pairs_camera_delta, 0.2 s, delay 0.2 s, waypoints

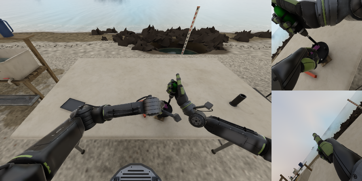R 151 -29 506, -93 -37 8, 36 -79 49, 0, tips 67 95 80, 22 47 83, 5 36 71, -11 35 70, -28 43 74. L 127 142 572, 0 71 71, -50 61 -61, 0, tips 32 -77 94, 29 -110 121, 6 -40 64, -10 -38 59, -22 -38 55. Base. Head 0 45. Camera 591, 0 -71 -71

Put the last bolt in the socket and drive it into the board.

R: position x=+0 y=+1 z=+1 thumb thumb_x=-3 thumb_y=+1 thumb_z=+0 index index_x=+0 index_y=-1 index_z=-2 middle middle_x=+0 middle_y=+1 middle_z=-3 ring ring_x=+0 ring_y=+1 ring_z=-3 little little_x=+0 little_y=+0 little_z=-1 | L: position x=+0 y=+0 z=+0 rotation rx=+0.2 ry=-0.6 rz=-0.5 grip=+1 thumb thumb_x=+1 thumb_y=-1 thumb_z=-1 index index_x=-1 index_y=+0 index_z=+0 middle middle_x=+0 middle_y=-1 middle_z=+0 ring ring_x=+0 ring_y=+0 ring_z=+0 little little_x=+0 little_y=+0 little_z=+1 | base forward=+0 left=+0 turn_left=+0.0
